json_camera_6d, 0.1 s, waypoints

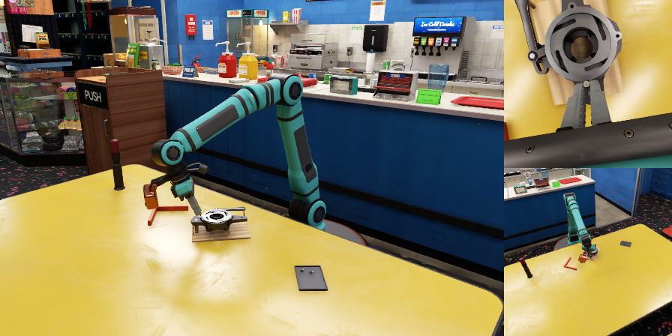R -184 144 1349, 38 86 34, 13 31 -94, 8. Base. Camera 1424, 0 -95 -33
{"arm": {"position": [-0.184, 0.144, 1.349], "rotation": [0.915, -0.404, -0.005, 0.132, 0.311, -0.941], "gripper": 0.008}, "base": [0.000, 0.000, 0.000]}

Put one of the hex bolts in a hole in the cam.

{"arm": {"position": [-0.182, 0.147, 1.350], "rotation": [0.914, -0.405, -0.004, 0.133, 0.311, -0.941], "gripper": 0.000}, "base": [0.001, 0.001, 0.000]}
